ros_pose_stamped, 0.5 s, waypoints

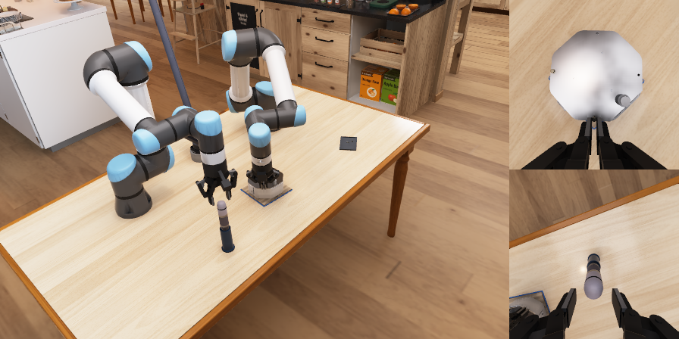R 534 -332 238, 0 0 -100, -34 -94 0, 50. L 466 -60 92, -17 17 -97, 77 64 -2, 6. Camera 1403 -985 1093, -59 56 -58, 72 69 -8
right_pose: {position: {x: 0.5340, y: -0.3323, z: 0.2383}, orientation: {x: 0.985, y: -0.174, z: 0.001, w: 0.001}}
right_gripper: {position: 0.0499}
left_pose: {position: {x: 0.4657, y: -0.0601, z: 0.0923}, orientation: {x: -0.423, y: -0.898, z: -0.042, w: 0.117}}
left_gripper: {position: 0.0058}

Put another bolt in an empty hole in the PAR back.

right_gripper: {position: 0.0492}
left_pose: {position: {x: 0.4657, y: -0.0601, z: 0.0863}, orientation: {x: -0.423, y: -0.898, z: -0.042, w: 0.116}}
left_gripper: {position: 0.0000}
